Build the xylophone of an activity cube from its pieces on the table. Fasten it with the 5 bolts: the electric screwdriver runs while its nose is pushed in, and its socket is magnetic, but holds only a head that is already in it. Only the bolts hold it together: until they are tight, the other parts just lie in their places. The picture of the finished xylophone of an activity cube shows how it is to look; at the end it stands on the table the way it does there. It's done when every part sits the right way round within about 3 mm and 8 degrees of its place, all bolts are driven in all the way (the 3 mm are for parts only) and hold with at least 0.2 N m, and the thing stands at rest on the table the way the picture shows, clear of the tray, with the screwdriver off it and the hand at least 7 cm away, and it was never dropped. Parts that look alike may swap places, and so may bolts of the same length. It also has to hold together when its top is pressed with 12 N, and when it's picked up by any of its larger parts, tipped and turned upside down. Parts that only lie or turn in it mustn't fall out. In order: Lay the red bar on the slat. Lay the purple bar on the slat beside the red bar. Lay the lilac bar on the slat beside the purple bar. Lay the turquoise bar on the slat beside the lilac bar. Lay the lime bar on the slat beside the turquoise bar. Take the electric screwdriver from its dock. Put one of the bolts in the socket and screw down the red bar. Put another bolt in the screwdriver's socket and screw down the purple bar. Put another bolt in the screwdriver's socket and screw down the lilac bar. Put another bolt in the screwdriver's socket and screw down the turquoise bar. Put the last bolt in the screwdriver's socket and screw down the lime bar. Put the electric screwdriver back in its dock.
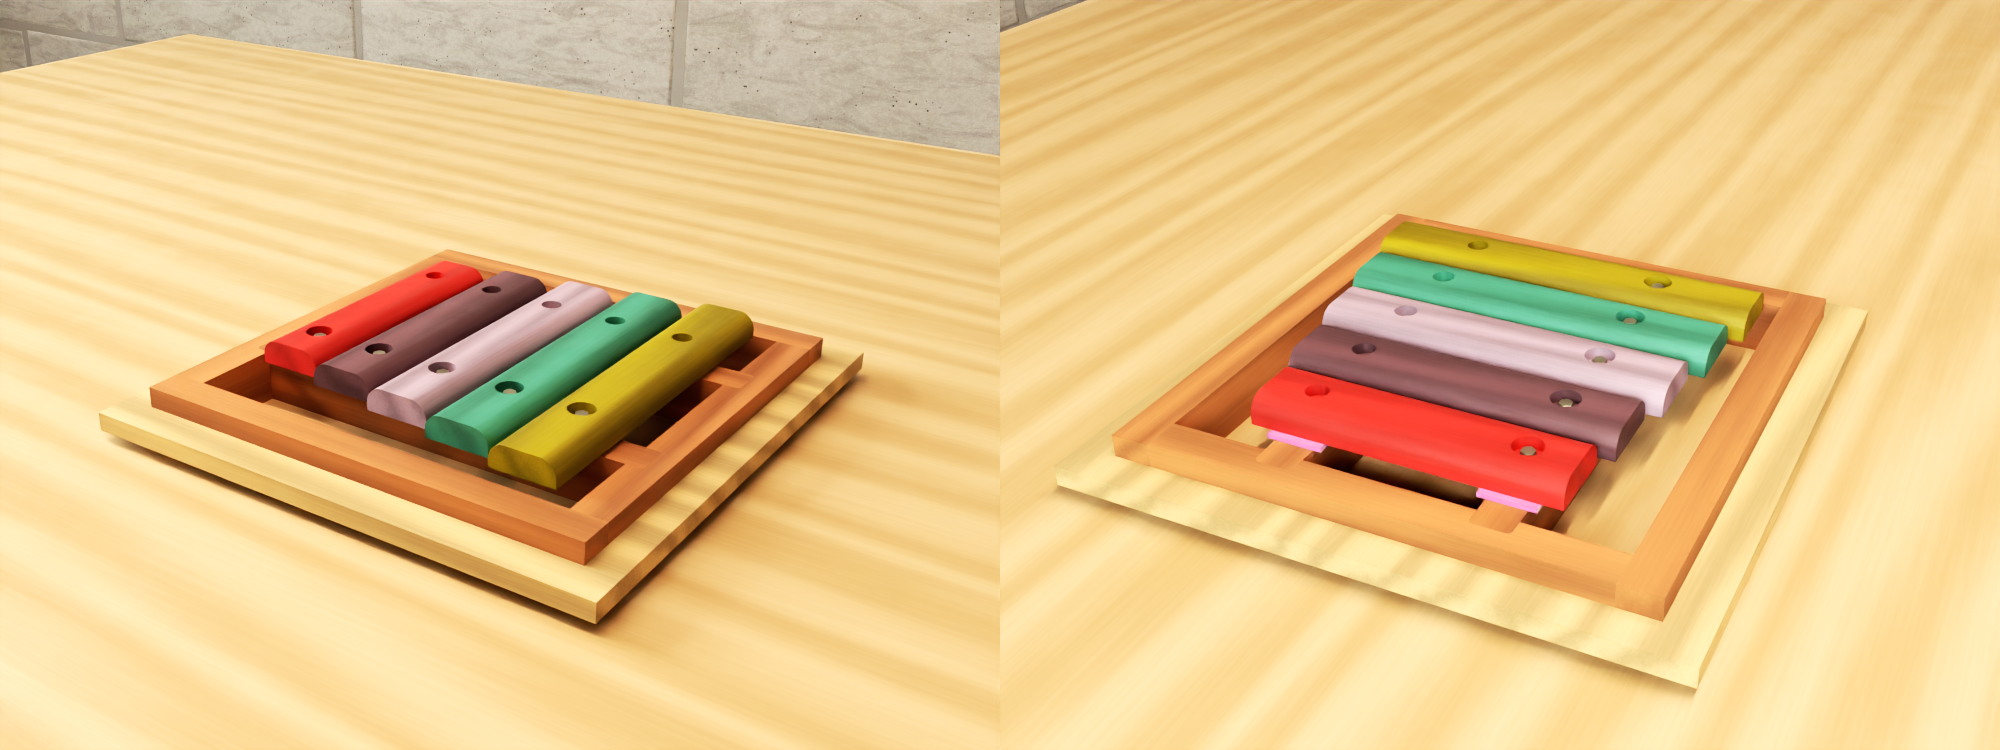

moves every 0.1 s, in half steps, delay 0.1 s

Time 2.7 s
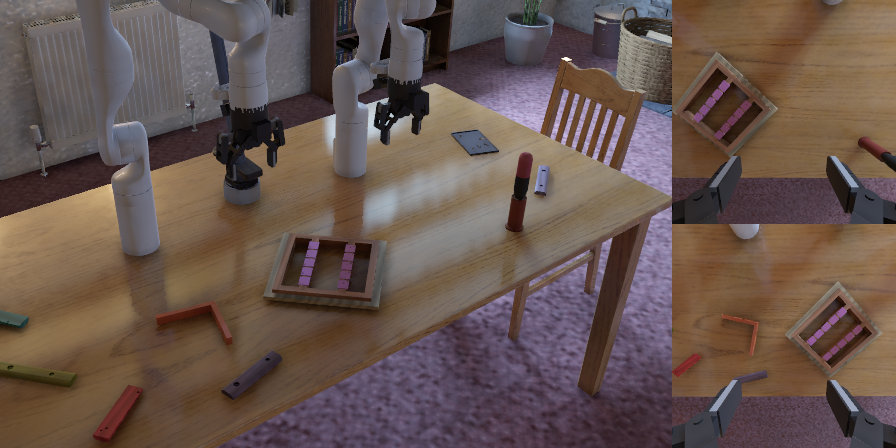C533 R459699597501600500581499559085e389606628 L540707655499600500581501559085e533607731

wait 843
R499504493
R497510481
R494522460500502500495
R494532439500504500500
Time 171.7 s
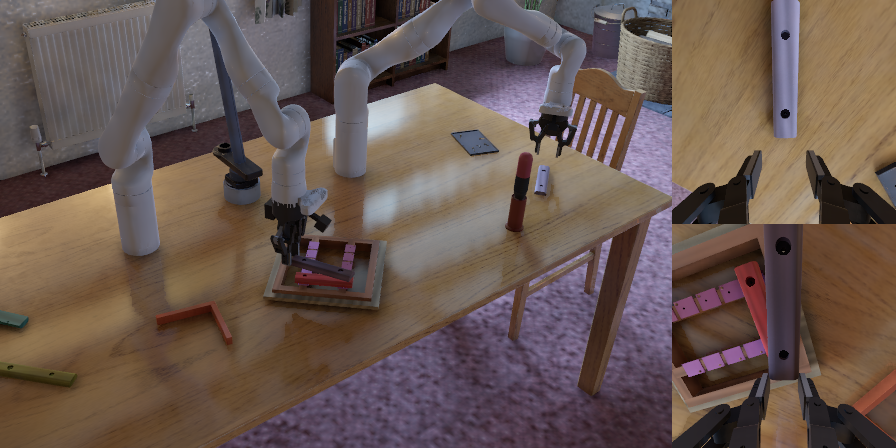C533 R479759610500600499466499406030e430618628 L658768755500600499405501530048e596645732

R501534544500462500500
R501538528500478500500
R502532511
R502522506502498499500
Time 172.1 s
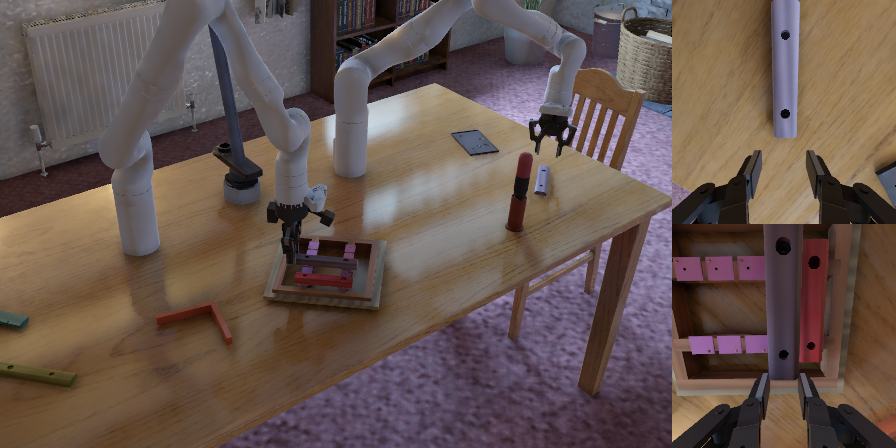C533 R479766617499600499485499401030e434620628 L658768755500600499405501530048e596645732

R503512500
hold
hold
hold
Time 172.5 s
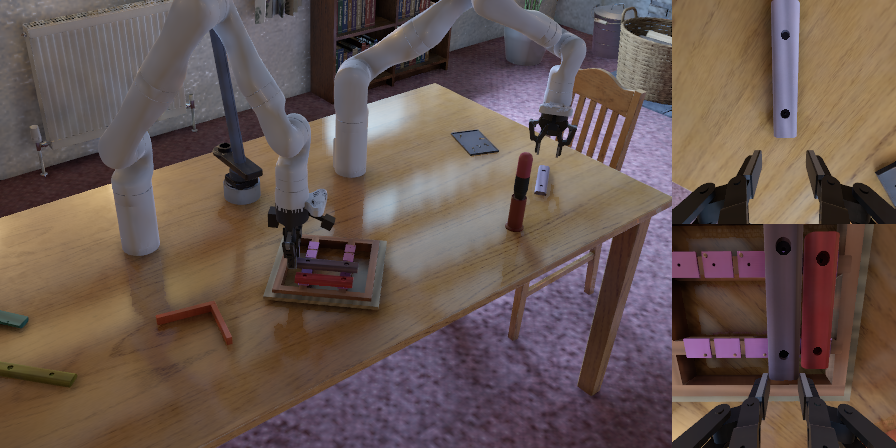C533 R479768617500600499485499401030e436622627 L658768755500600499405501530048e596645732

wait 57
R499504498
R497508500
R497512500
R498512501
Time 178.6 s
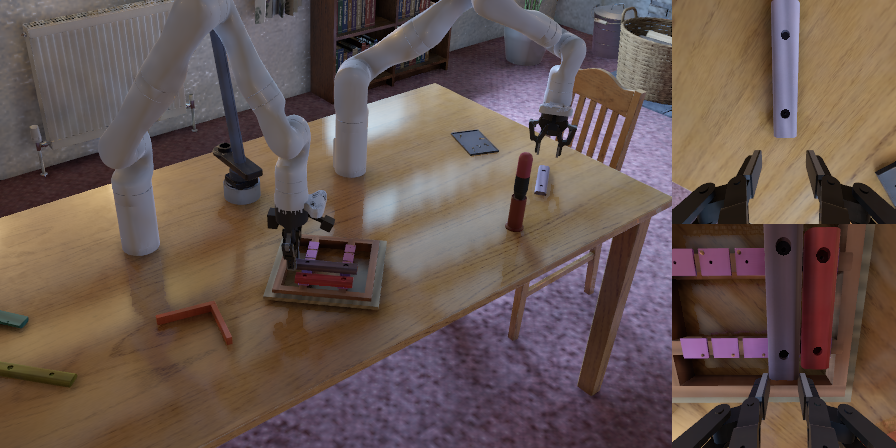C533 R479769617500600499485499401030e437622626 L658768755500600499405501530048e596645732

R498510501
R498508501
R500506500
R497506500
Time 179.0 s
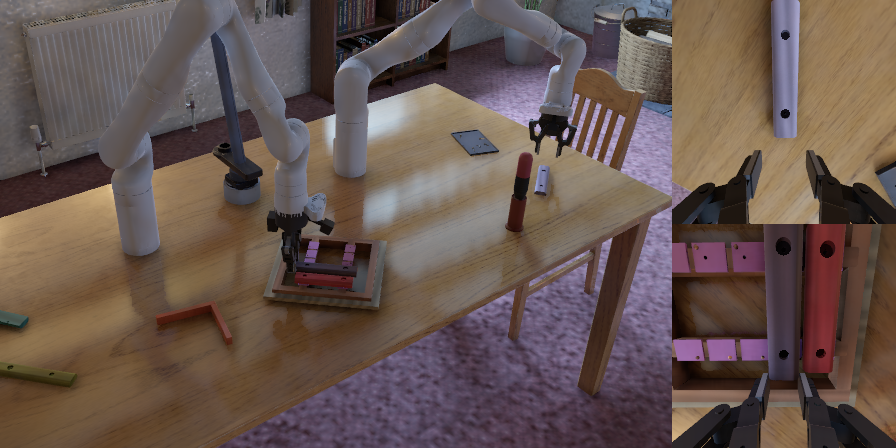C533 R479771617500600499485499401030e438623626 L658768755500600499405501530048e596645732

R500504500
hold
R500502500
hold
hold
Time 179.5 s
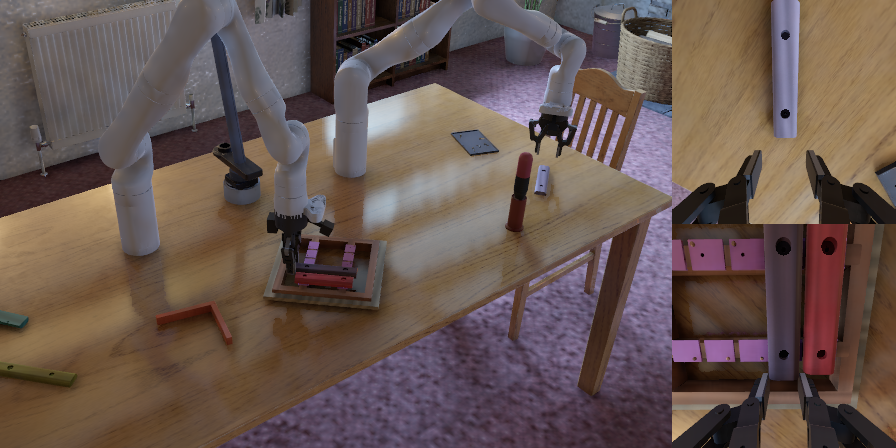C533 R479772617500600499485499401030e438623626 L658768755500600499405501530048e596645732

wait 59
R500500500500498500514
R500500500500498500511
hold
hold
R500498500
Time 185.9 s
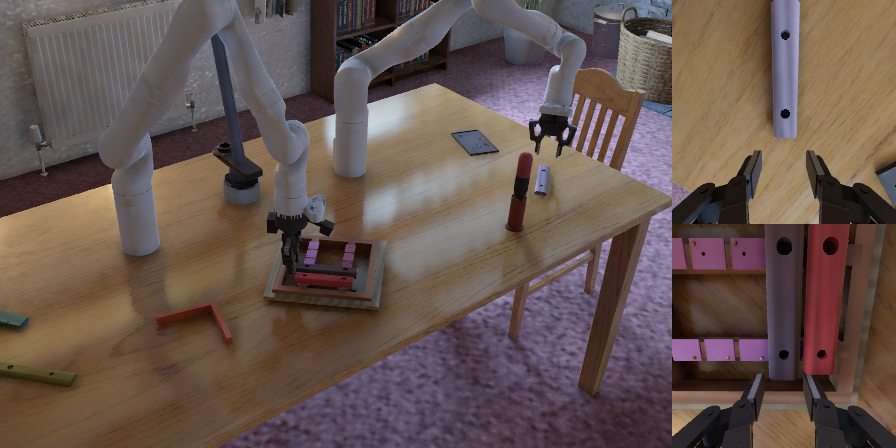C533 R479772617500600499486499401042e438623626 L658768755500600499405501530048e596645732

R500490500
R502478499
R502468499
R500464500
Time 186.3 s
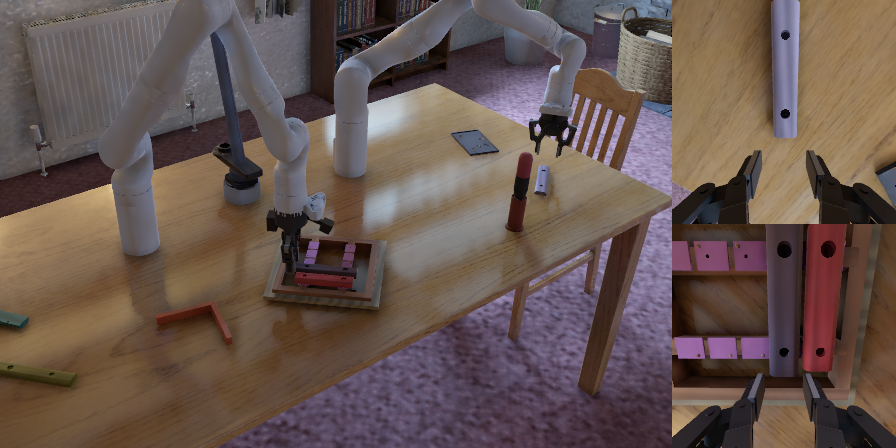C533 R479769617500600499486499401042e435621627 L658768755500600499405501530048e596645732

R500466500
R499472498
R500482497
R502490499
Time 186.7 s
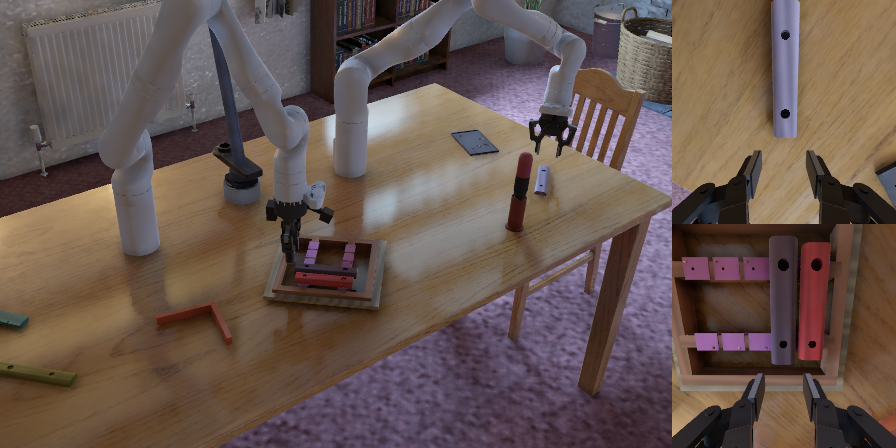C533 R478762617500600499486499401042e431619628 L658768755500600499405501530048e596645732

hold
hold
hold
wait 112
L499508498
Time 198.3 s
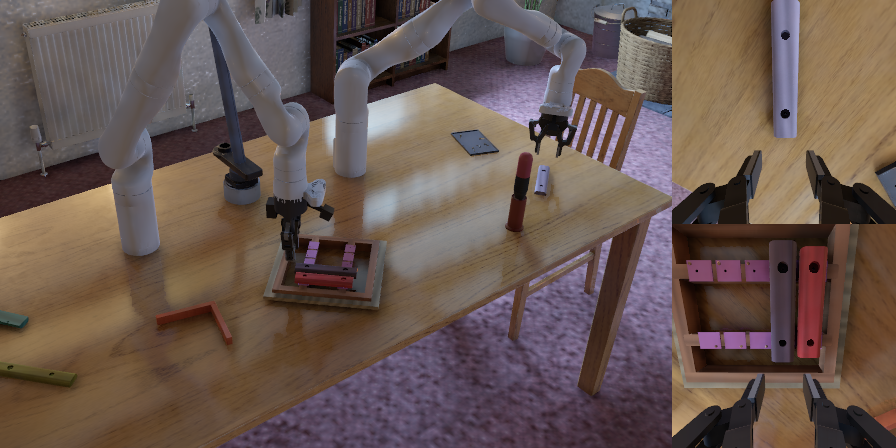C533 R479761616500600499486499401042e431618628 L658768755500600499405501530048e596645732

L497516500
L496528498
L497532500
L497530500
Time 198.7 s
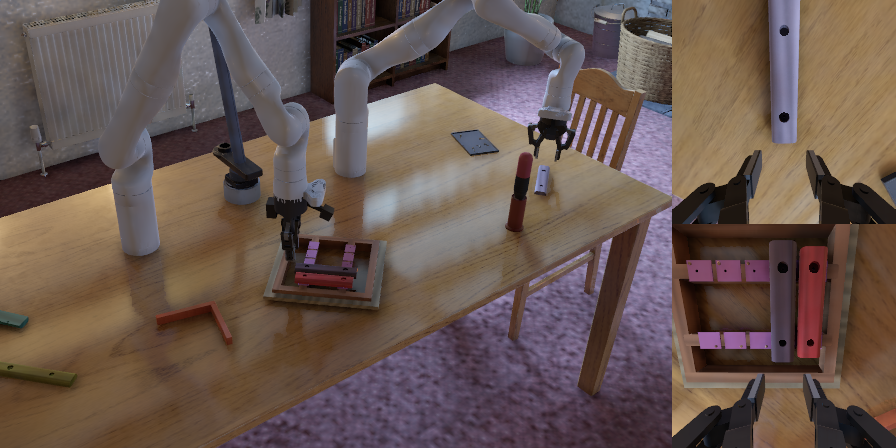C533 R479761616500600499486499401042e431618628 L657772755500600499405501530048e598647732

L497524503
L500516500
L500512500
L500508500
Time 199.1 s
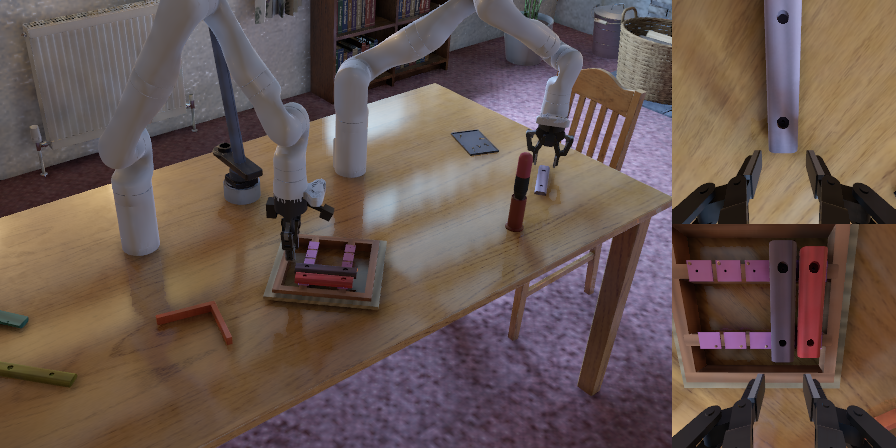C533 R479761616500600499486499401042e431618628 L657777755500600499405500530048e599649733

L500506500
hold
hold
L503500500500500500460
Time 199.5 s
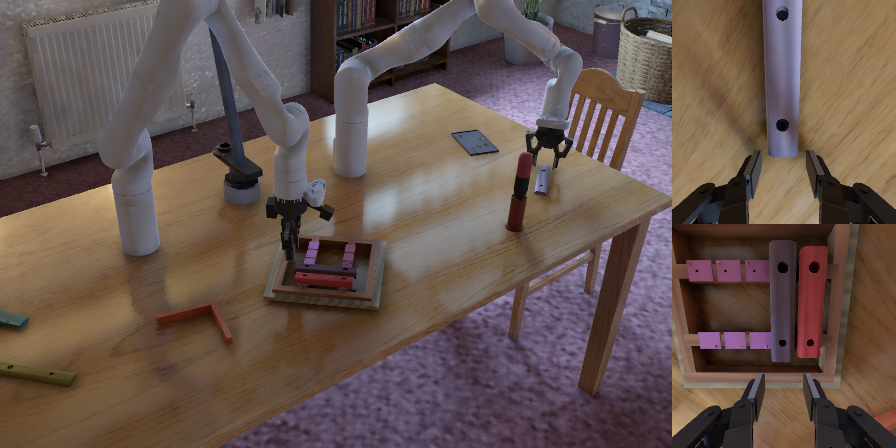C533 R479761616500600499486499401042e431618628 L657777755500600499405500530048e599650733

L501500502500500500460
L500500500500500500460e499500493
hold
L499500498500500500490
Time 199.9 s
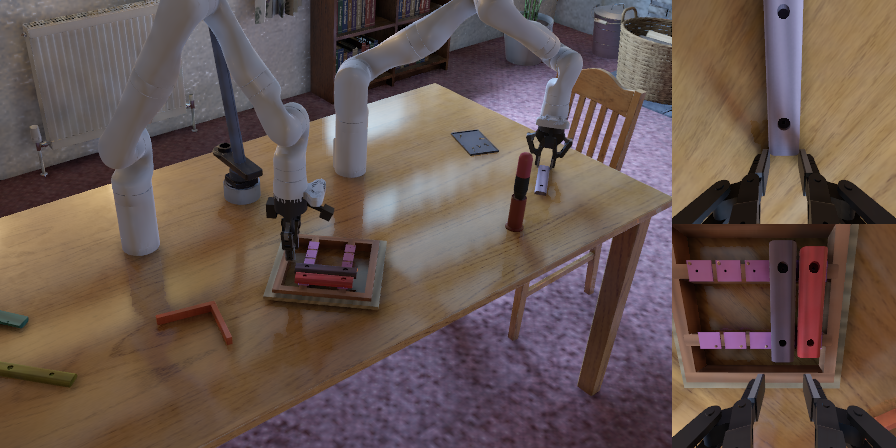C533 R479761616500600499486499401042e431618628 L657777755501600499405501530031e599650732

L500500500500500500490
L500500500500500500490
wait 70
R496496498 L500492500
R489490491 L500476500
R475488474500504500504 L497450497500504500500
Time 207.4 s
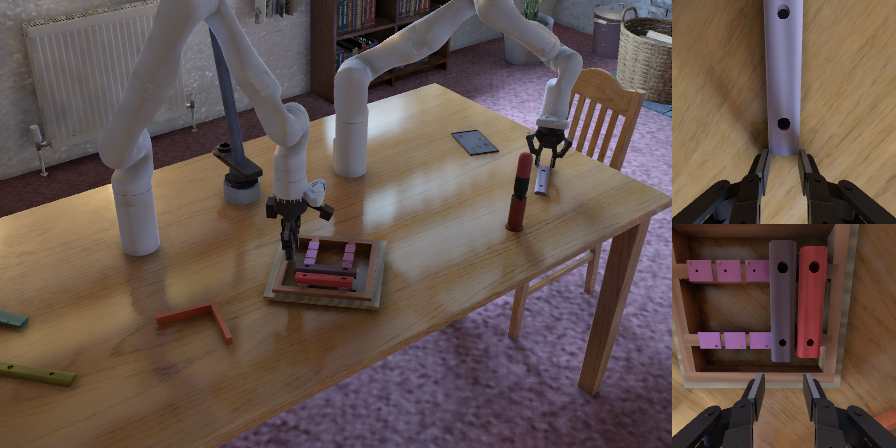C533 R479761616500600499486499401042e430618628 L657777755500600499405501530030e599650732

R456494453501508502500 L491428489500510500500
R442498437500518500500 L475420474500522500500
R431500428500536500500 L452426454500534500500e437436480
R426500422500550500500 L433444436500542500500
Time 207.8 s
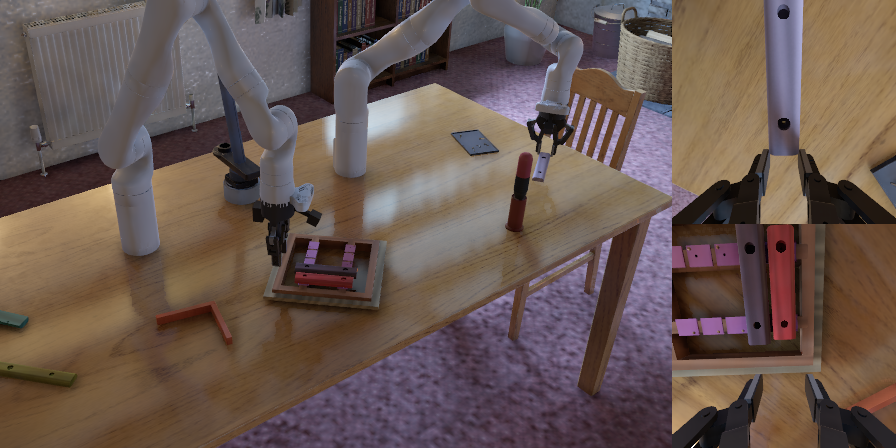C533 R468760606500600499476499403046e423616623 L653762751501600499409501541030e588637730

R423498416500558500500 L424462426501544502500
R422496417500560500500 L421478423501544502500
R417498421501562502500 L421488420501544502500
R420500421500562500500 L421494420498544501500e440464478
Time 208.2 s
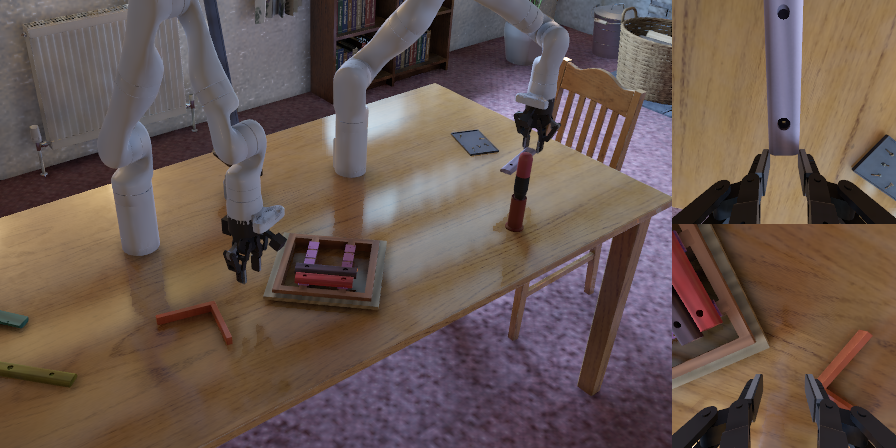C533 R452759588499600500438500421046e416615618 L637754735501600499427501568030e574626726

R423502419500560500500 L418498423498544501500
R422502417500560503504 L418498425500544500500
R422500417500560503500e495510470 L418500425500544500500
R417500424500560500500 L418504423501544502500
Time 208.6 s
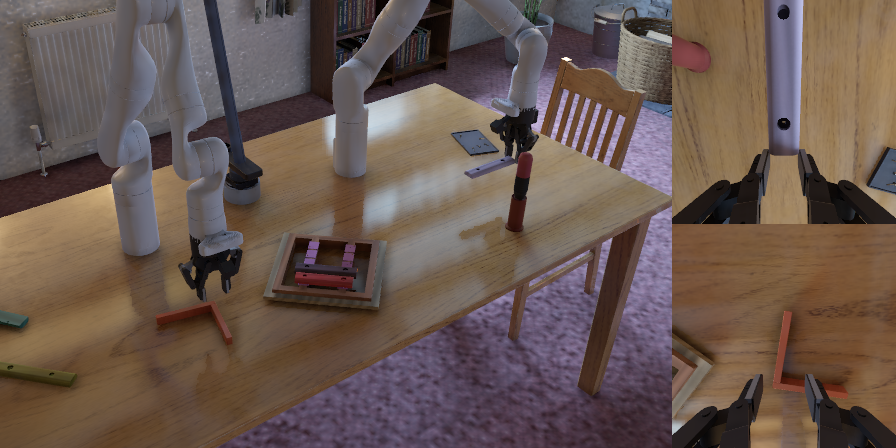C533 R435759570499600501410499457046e413616611 L620754719501600499453501588030e562619722

R411500432500560500500 L420504424501544502500
R405500440498562501500 L420502424498544501500
R404498451498562501500 L421500423498542501500
R397498465500560500500 L420500421500544500500e457490479
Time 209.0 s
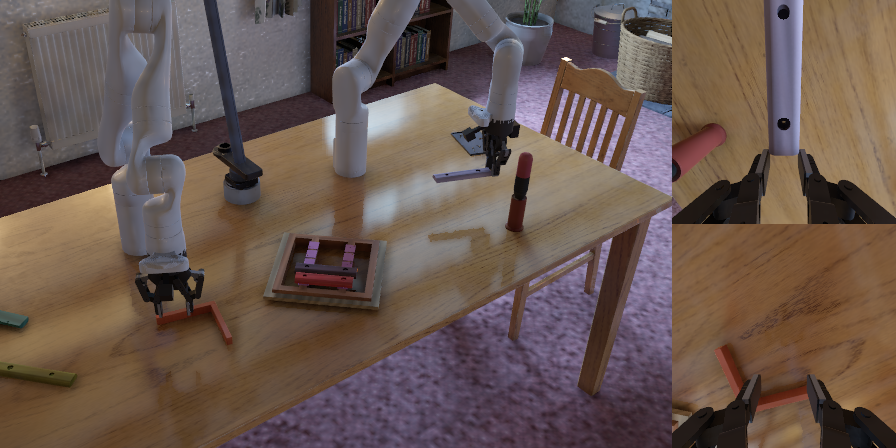C533 R416759556499600501400499501050e409617605 L603755703500600499484501599030e553616719

R391502479500560500500 L420500421500544500500
R386504494498560501503 L418500423500534500500
R388502508498560501503 L418500423498520501500
R390500520500560500503 L417500421498510501500
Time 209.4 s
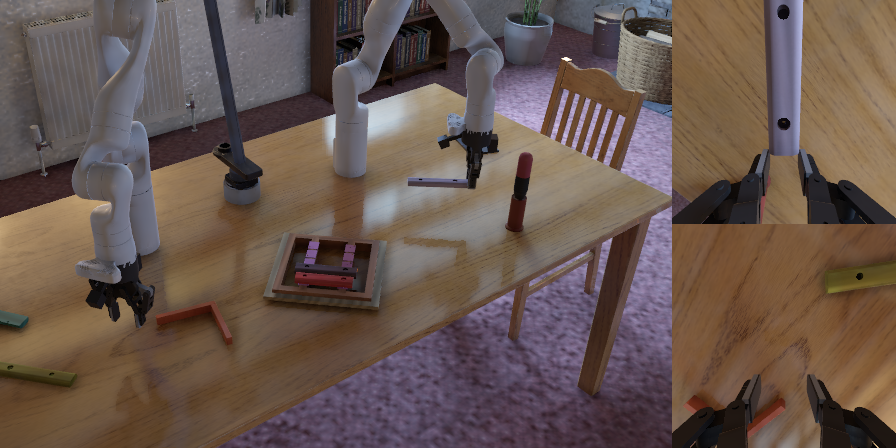C533 R392760552500600501410499545051e401618601 L586755686500600499511501599030e545615714

R389500531501562502495 L417498424
R390500536501560502500 L417498424e454502463
R396500536500560500500 L421498426
R400500538500560500500 L420498424
